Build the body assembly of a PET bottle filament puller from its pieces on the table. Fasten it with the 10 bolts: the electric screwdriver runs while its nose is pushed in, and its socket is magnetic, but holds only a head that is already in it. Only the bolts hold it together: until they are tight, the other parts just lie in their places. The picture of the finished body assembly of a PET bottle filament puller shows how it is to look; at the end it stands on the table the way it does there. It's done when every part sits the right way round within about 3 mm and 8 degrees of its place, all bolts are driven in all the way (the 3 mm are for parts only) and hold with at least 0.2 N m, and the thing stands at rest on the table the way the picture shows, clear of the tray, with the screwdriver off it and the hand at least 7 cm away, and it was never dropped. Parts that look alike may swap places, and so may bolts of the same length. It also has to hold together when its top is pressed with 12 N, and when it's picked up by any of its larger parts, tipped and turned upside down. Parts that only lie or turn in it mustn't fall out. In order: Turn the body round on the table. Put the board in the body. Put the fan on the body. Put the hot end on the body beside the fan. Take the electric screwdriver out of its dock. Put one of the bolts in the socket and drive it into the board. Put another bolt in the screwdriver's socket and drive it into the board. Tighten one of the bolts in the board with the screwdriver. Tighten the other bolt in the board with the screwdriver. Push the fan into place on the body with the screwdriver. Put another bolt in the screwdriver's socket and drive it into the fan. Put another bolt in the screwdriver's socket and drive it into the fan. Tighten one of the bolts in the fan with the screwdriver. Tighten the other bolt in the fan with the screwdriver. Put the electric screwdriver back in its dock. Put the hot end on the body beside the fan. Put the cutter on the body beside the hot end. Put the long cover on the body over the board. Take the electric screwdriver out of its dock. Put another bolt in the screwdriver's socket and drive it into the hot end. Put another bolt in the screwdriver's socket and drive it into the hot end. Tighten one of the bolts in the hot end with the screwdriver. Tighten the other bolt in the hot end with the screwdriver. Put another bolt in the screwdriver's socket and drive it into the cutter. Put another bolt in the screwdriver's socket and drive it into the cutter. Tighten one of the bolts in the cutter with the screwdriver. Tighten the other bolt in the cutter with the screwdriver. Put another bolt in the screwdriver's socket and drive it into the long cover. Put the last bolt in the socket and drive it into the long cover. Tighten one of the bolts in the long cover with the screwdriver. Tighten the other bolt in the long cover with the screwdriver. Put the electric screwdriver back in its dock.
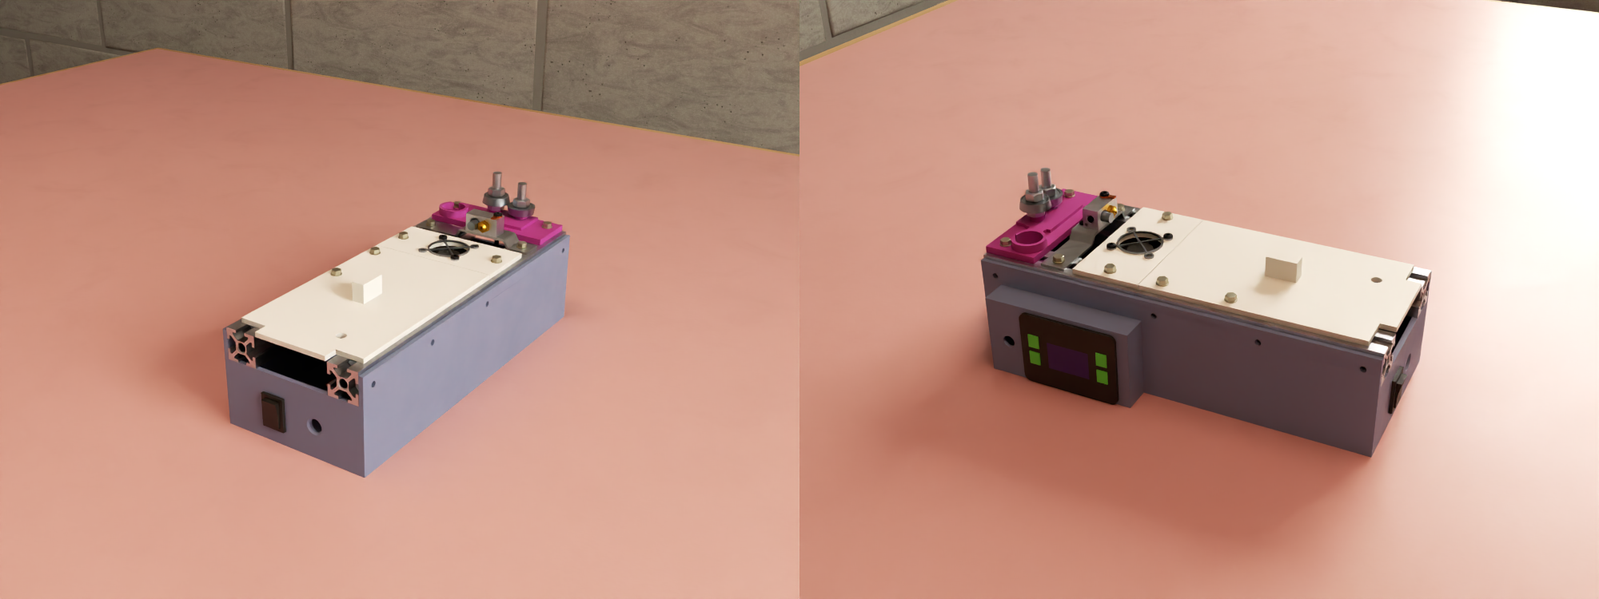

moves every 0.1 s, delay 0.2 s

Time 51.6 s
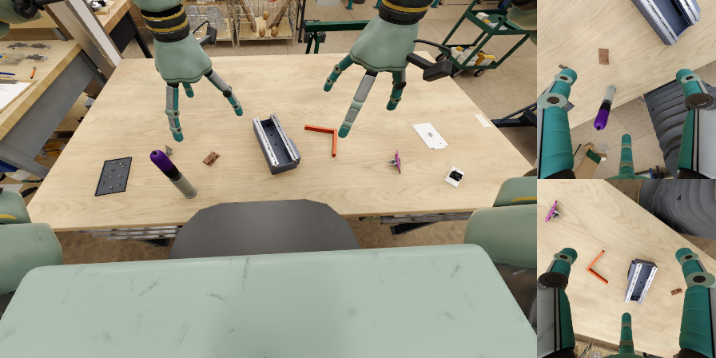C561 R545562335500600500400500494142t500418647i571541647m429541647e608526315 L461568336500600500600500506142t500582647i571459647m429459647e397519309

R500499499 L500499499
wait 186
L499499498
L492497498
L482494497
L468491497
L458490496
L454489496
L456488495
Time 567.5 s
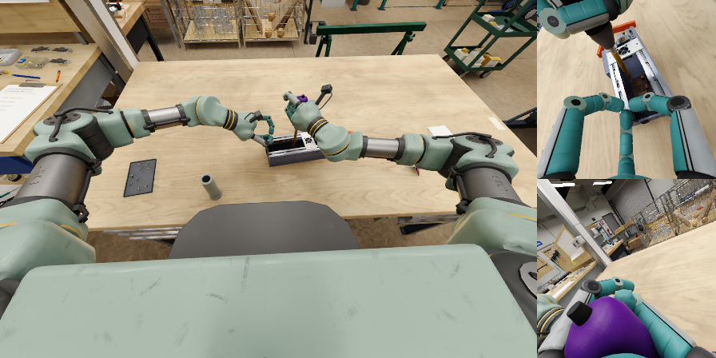C561 R515596378446500584537590524012t500503636i487492557m520487586e611581303 L504624361580559514522493403008t500512633i510494632m490494632e403572310

Ri528520463
Ri526520462
Ri528520464
Ri528520463
Ri526520462
Ri528520464
Ri528520463
Ri526520462
Ri528520464
Ri528520463
Ri526520462
Ri528520464
Ri528520463
Ri526520462
Ri528520464
Ri528520463
Ri526520462
Ri528521464
Ri528520463
Ri526520462
Ri528521464
Ri528520463
Ri526520462
Ri528521464
Ri528520463
Ri526520462
Ri528521464
Ri528520463
Ri526520462
Ri528520464
Ri528520463
Ri526520462
Ri528520464
Ri528520463
Ri526520462
Ri528521464
Ri528520463
Ri526520462
Ri528521464
Ri528520463
Ri526520462
Ri528521464
Ri528520463
Ri526520462
Ri528521464
Ri528520463
Ri526520462
Ri528521464
Ri528520463
Ri526520462
Ri528521464
Ri528520463
Ri526520462
Ri528521464
Ri528520463
Ri526520462
Ri528521464
Ri528520463
Ri526520462
Ri528521464
Ri528520463
Ri526520462
R500497499i528521464 L498498498500499500500t500501500i501500500m499500500
R500489499i528520463 L491499495497497501500
R500479499i526520462 L480501492493494503500t500503500i503499500m497499500
R499468499i528520464 L467502488487490505500
R499462500i528520463e502473508 L455503486483487507500t500503500i503498500m497498500
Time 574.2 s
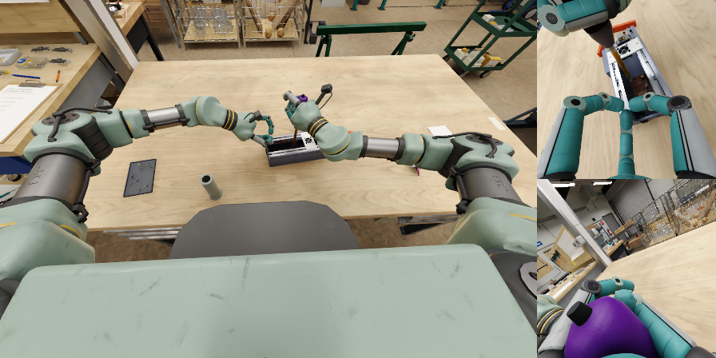C561 R515595378446500584537590524012t500503636i487492557m519487586e611581303 L503624360579559514523492403009t500512633i511494632m489494632e402572310

R497457500i526520462 L448503483481484508500
R493457500i528521464 L445504482480482509500
R480464501i528520463 L444504482479481510500t500501500
R467470502i526520462 L444504482479480510500
R455474503i528521464 L444504483480479510500
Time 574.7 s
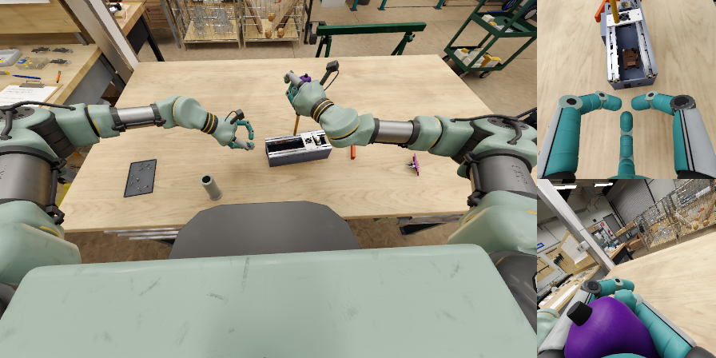C561 R514580378446500584537590524012t500503636i487492557m519487586e612570306 L484627354570570514545472415016t500516633i514492632m486492632e391563304

R450474503i528520463 L444504484482479510500
R448475504i526520462e452486529 L444504484483478510500
R448476504i528521464 L443505484484477510500
R448476504i528520463 L442504483484477510500e483484480
R448476504i526520462 L442503482485476511500
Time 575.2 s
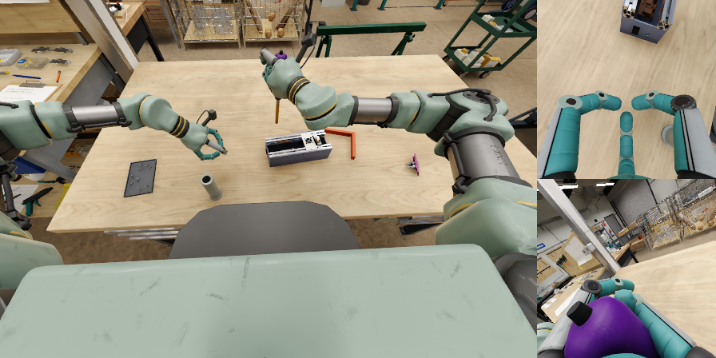C561 R495568380446500584537590524012t500503636i487492557m519487586e596564318 L458630347554584511574459446017t500517633i514492632m486492633e379554294

R448476504i528521464 L442503482486476511500
R449479504i528520463 L443506481487475511500
R450477504i526520462 L444505482488475511500
R452476504i528521464 L444505482490475512500
R456479503i528520463 L444506482491474512500
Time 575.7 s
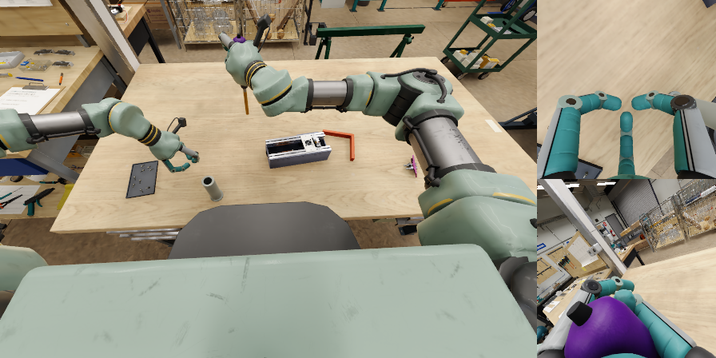C561 R470555386447500585538590524012t500503636i487492557m519487586e569555330 L428631342534594507594466492017t500517633i514492632m486492633e370546285

R462481502i526520462 L444506482491474512500
R471485501i528521464 L444506482492473512500e490503481
R481488501i528520463 L446506483494474512500
R491493500t500503499i526520462 L450505484495476512500e492508482
Ri528521464 L457502486496479511500
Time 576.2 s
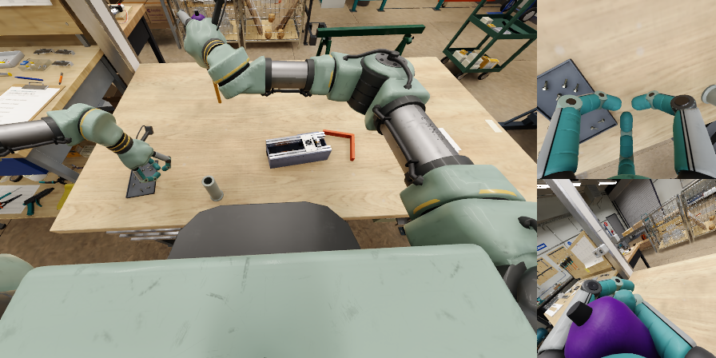C561 R453548388447500585538589524012t500503636i487492557m519487586e554550332 L404634335517599503594483531017t500517633i514492632m486492633e366544277

Ri528520463 L467501489497484508500
Ri526520462 L477499493498489506500
Ri528521464 L488499495
Ri528520463 L495499497
Rt500503498i526520462 L500498498500499501500
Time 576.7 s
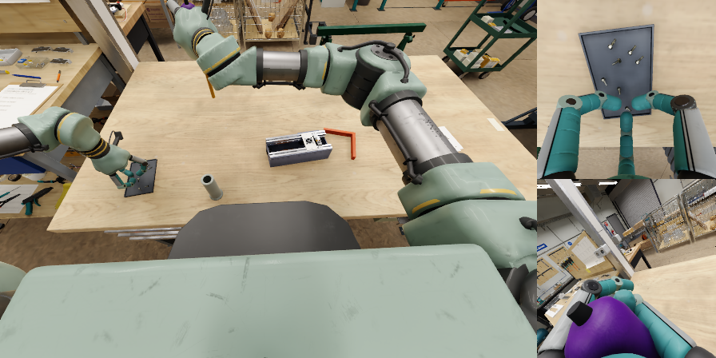C561 R449548386446500584537590524012t500503636i487492557m519487586e551552329 L385639327502600501581498559017t500517633i514492632m486492633e362549266

Ri528521464 L501498499
Ri528520463
Ri526520462
Ri528521464
Ri528520463
Ri526520462
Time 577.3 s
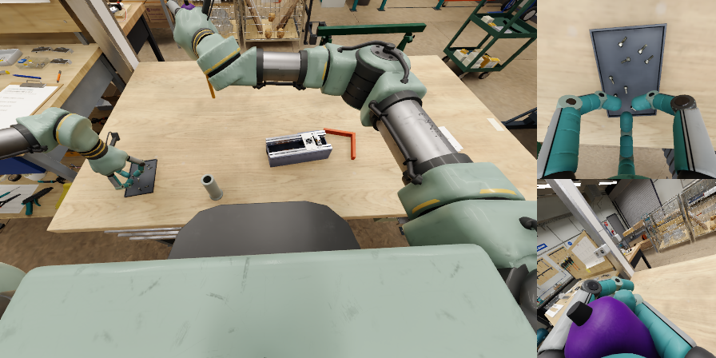C561 R449549386446500584537590524012t500503636i487492557m519487586e551552329 L383639326500600500579500561017t500517633i514492632m486492633e362549265

Ri528520464
Ri528520463
Ri526520462
Ri528521464
Ri528520463
Ri526520462
Ri528521464
Ri528520463
Ri526520462
Ri528521464
Ri528520463
Ri526520462
Ri528521464
Ri528520463
Ri526520462
Ri528521464
Ri528520463
Ri526520462
Ri528521464
Ri528520463
Ri526520462
Ri528521464 L501502499
Ri528520463 L500510500500501500500
Ri526520462 L500517500
Ri528521464 L500518500
Ri528520463 L500515500
Ri526520462 L501510499
Ri528521464 L501507498
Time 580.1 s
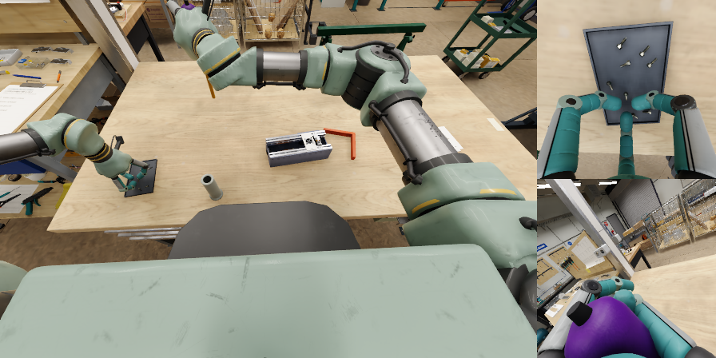C561 R449549386446500584537590524012t500503636i487492557m519487586e551552329 L383644326500600500580500560017t500517633i514492632m486492633e363551267

Ri528520463
Ri526520462
Ri528521464
Ri528520463 Li501500501
Ri526520462 Lm499500501
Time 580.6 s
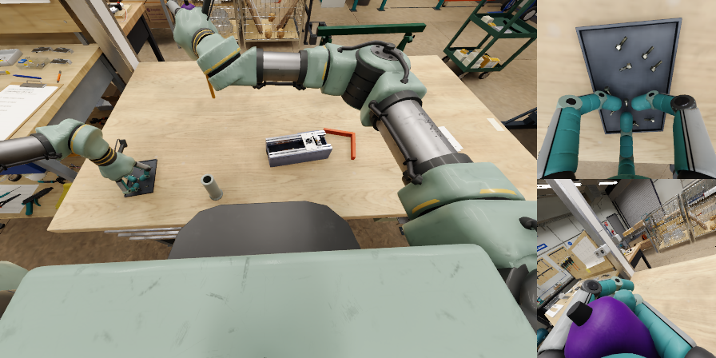C561 R449549386446500584537590524012t500503636i487492557m519487586e551552329 L383647327500600500580500560016t500516632i514492632m486492632e363552268

Ri528521464
Ri528520463
Ri526520462
Ri528521464
Ri528520463 Lt500500501
Ri526520462 Li500500501m500500501
Ri528521464 L501500499t500498499i498502499m503502499
Ri528520463 Lt500496498i495503497m505503497
Ri526520462 L501501499t500495497i493504495m507504495
Ri528521464 Lt500496498
Ri528520463 Lt500497499i496502498m504502498
Ri526520462 Lt500498500
Ri528521464 Lt500498500i498502500m502501500
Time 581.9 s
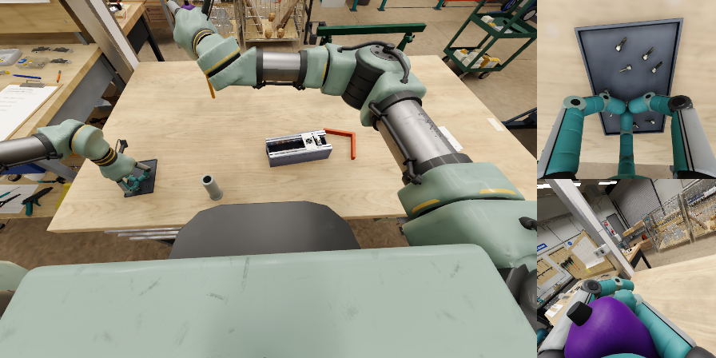C561 R449549386446500584537590524012t500503636i487492557m519487586e551552329 L383648327500600500580500560004t500511630i508495628m492495628e363553268

Rt500503498i528520463 Li497502500m503501500
Ri526520462 Lt500498500i497502499
Ri528521464 Lt500498500i497502499m503501499
Ri528520463 Lt500499501i499500500m501500501
Ri526520462
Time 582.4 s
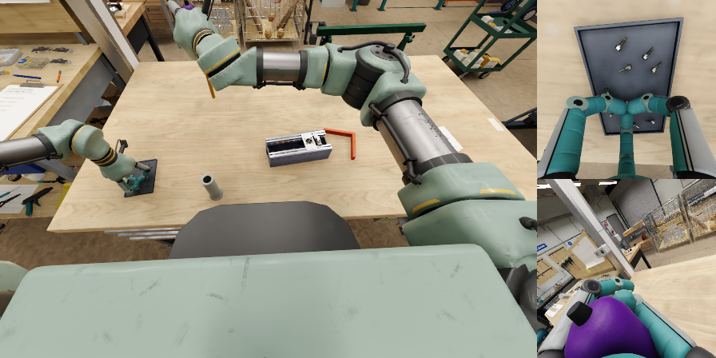C561 R449549386446500584537590524012t500503635i487492557m519487586e551552329 L383648327500600500580500560000t500509630i507496630m494497629e363553268

Ri528521464
Rt500503499i528520463 Lt500499500i498501499
Ri526520462
Ri528521464 Lm502501499
Ri528520463
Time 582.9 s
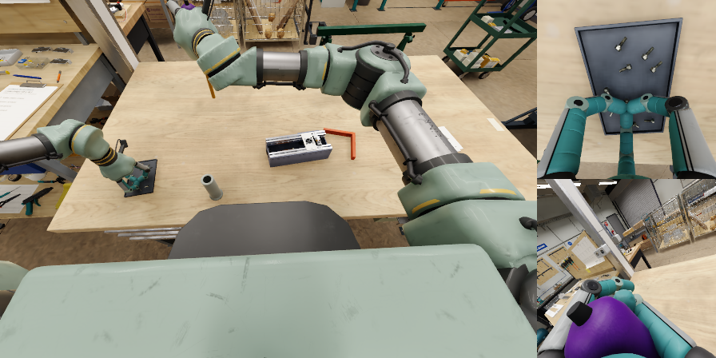C561 R449549386446500584537590524012t500503635i487492557m519487586e551552329 L383648327500600500580500560000t500509630i507496630m494496630e363553268

Ri526520462
Ri528521464
Ri528520463
Ri526520462
Ri528521464
Ri528520463
Ri526520462
Ri528521464
Ri528520463
Ri526520462
Ri528521464
Ri528520463
Ri526520462
Ri528521464
Ri528520463
Ri526520462
Ri528521464
Ri528520463
Ri526520462
Ri528521464
Ri528520463
Ri526520462
Ri528521464 L501496499
Ri528520463 L501489499
Ri526520462 L502480500501501499500
Ri528521464 L506470501502503497500
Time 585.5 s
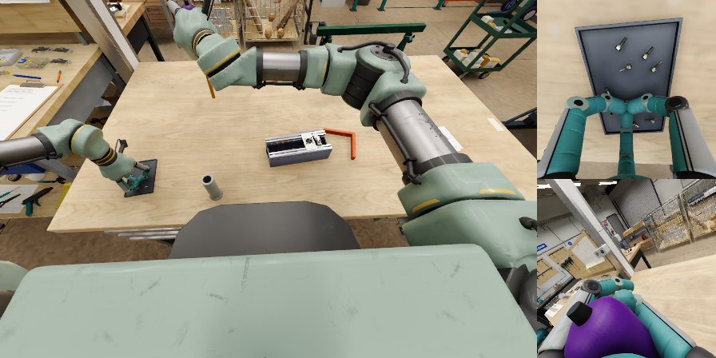C561 R449549386446500584537590524012t500503636i487492557m519487586e551552329 L383647327500600500580500560000t500509631i507496631m494496630e363552268

Ri528520463 L515465505505507493500
Ri526520462 L528467511510515485500
Ri528521464 L539471515515521479500
Ri528520463 L545472517519523476500
Ri526520462 L548472517521523476500
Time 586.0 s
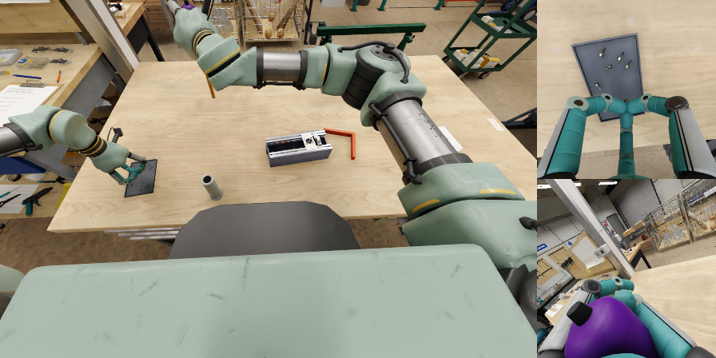C561 R449549386446500584537590524012t500503636i487492557m519487586e551552329 L392634330517598509587481545000t500509631i507496631m494496630e361550262

Ri528521464 L549472517523523477500
Ri528520463 L550473517526522478500
Ri526520462 L550475517528521478500
Ri528521464 L551476517529519479500
Ri528520463 L551476517531517480500
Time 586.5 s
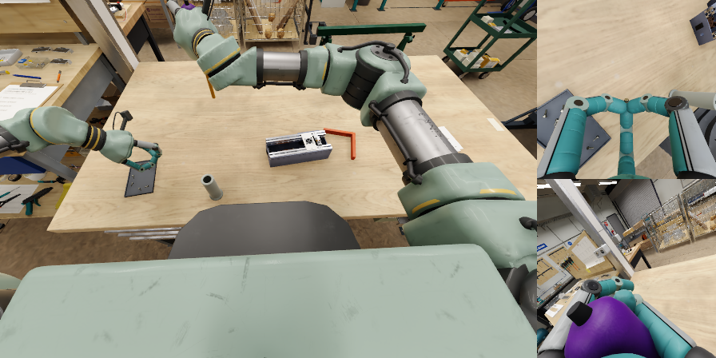C561 R449549386446500584537590524012t500503636i487492557m519487586e551552329 L412623338552581527583444505000t500509631i507496631m494496630e360552259

Ri526520462 L551475517533515481500
Ri528521464 L551475517534513481500
Ri528520463 L551475517535511482500
Ri526520462 L550476517535509482500e514545516
Ri528521464e498496500 L548477516534506484500
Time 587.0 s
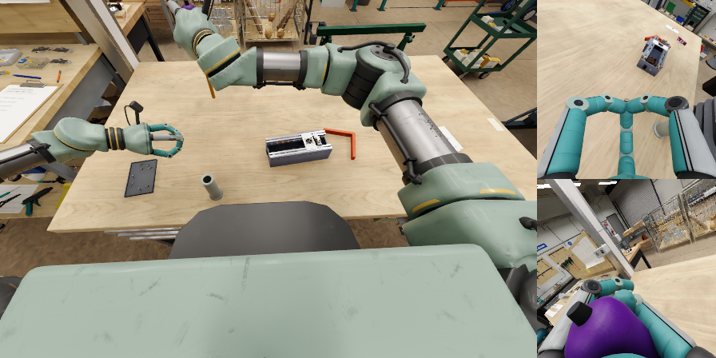C561 R449549386446500584537590524012t500503636i487492557m519487586e551552329 L436611347581543541558433454000t500509631i507496631m494496630e361561261

Ri528520463 L547480516531504485500e525562514
R501498499500500499500i526520462 L544483515526502488500e532568512
Ri528521464 L539486516518500492500e534556513
Ri528520463 L534494514509500496500e529542515
Ri526520462 L528495512504500498500
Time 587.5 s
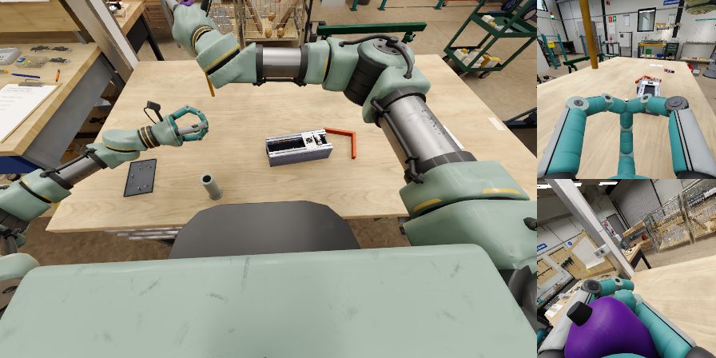C561 R449547386446499584538589525012t500503636i487492557m519487586e551549329 L457599355590503544540452422000t500509631i507496631m494496630e370584267

Ri528521464 L521497509t500498500i497502499e517516513
R501497498i528520463 L512497505
Ri526520462
Ri528521464
Ri528520463 Lt500498499i497502498m503502499
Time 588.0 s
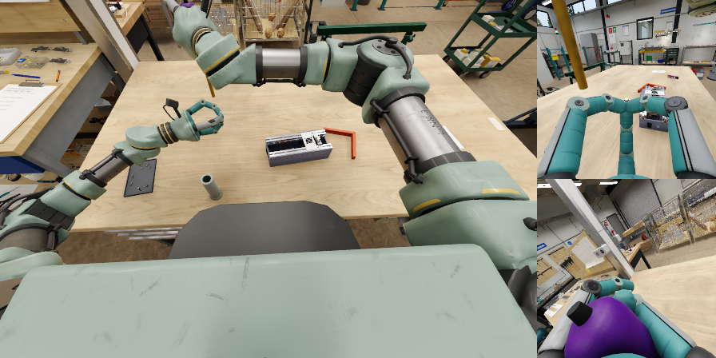C561 R449548386446500584538589525012t500503636i487492557m519487586e551550329 L467599360590498544539456419000t500508632i507496631m494496631e379596272

Ri526520462
Ri528521464
Ri528520463
Ri526520462 Li496502498
Ri528521464
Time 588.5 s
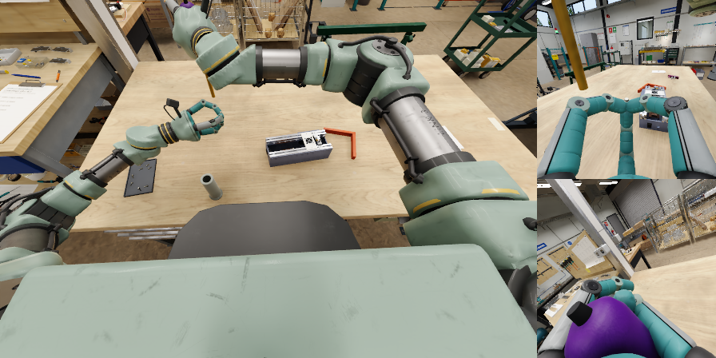C561 R449548386446500584538589525012t500503636i487492557m519487586e551550329 L467599360590498544539456419000t500508632i507496631m494497631e379596272

Ri528520463 Lt500497499
Ri526520462
Ri528521464
Ri528520463 Lm504502498
Ri526520462 Lt500497498
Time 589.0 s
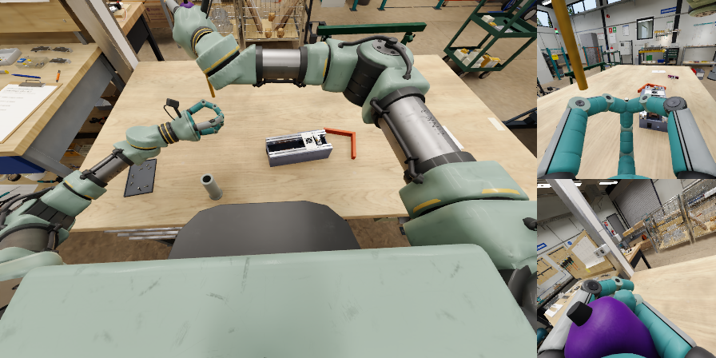C561 R449548386446500584538589525012t500503636i487492557m519487586e551550329 L467599360590498544539456419000t500508632i507496632m494496631e379596272

Ri528521464
Ri528520463
Ri526520462
Ri528521464
Ri528520463
Ri526520462
Ri528521464
Ri528520463
Ri526520462
Ri528521464
Ri528520463
Ri526520462
Ri528521464
hold
Ri526520462
Ri528521464
R504498493
R508498484i526520462
R512499475i528521464
R515500470499500499500
R513503473i526520462
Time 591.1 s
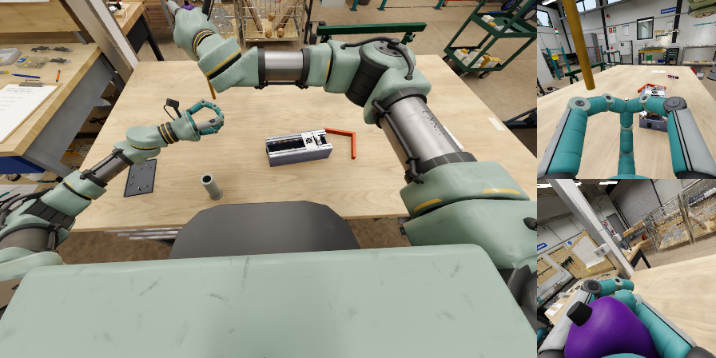C561 R450548382446500584538589524012t500503636i487492557m519487586e552550329 L467599360590498544539456419000t500508632i507496632m494497632e379596272

R509505481i528521464
R505506490499500500500 L501499499
R502503495i526520462m460514436
Ri528521464
hold
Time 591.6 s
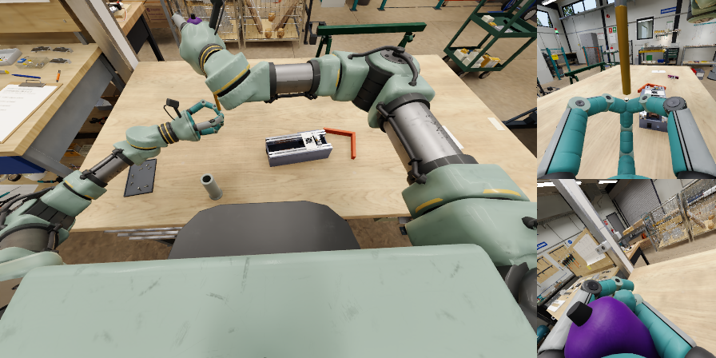C561 R454551374446500584538589524012t500503636i487492557m519487586e556554329 L467599360590498544539456419000t500508632i507496632m494497632e379596272

Ri526520462
Ri528521464
hold
Ri526520462 L501498499
Ri528521464
hold
Ri526520462
Ri528521464
Ri528520463
Ri526520462
Ri528521464
Ri528520463
Ri526520462
Ri528521464
Ri528520463
Ri526520462
Ri528521464
Ri528520463
Ri526520462
Ri528521464
Ri528520463
Ri526520462
Ri528521464
hold
Ri526520462
Ri528521464
hold
Ri526520462
Rt500503498i528521464
R502499499
R503501500i526520462
R503503501i528521464
R503504502
R502504502i526520462
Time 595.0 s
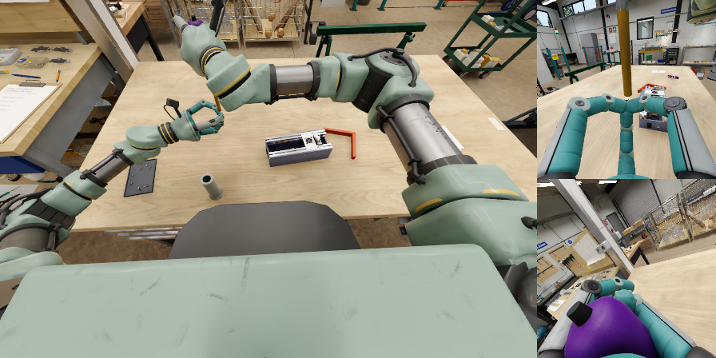C561 R455551374446500584538589524012t500503635i487492557m519487586e556554329 L467599360590498544539456419000t500508632i507496632m494497632e379596272

R501504501i528521464
R501504501
R501505501i526520462
Ri528521464 Li496503497
R502503500 Lt500497498i495504497m505503497
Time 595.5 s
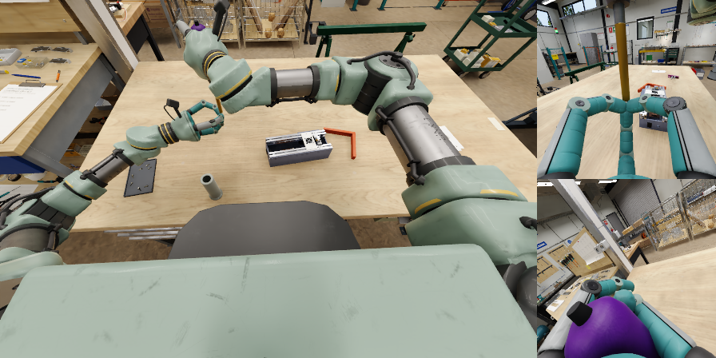C561 R455554375446501584538589524012t500503635i487492557m519487586e557555329 L467599360590498544539455419000t500508632i506496632m494496632e379596272

Ri526520462 Lt500496497i495504496m506504496
Ri528521464 Li494504495
R501502499 Lt500495497i494505495m507504495
R501502500i526520462
Ri528521464
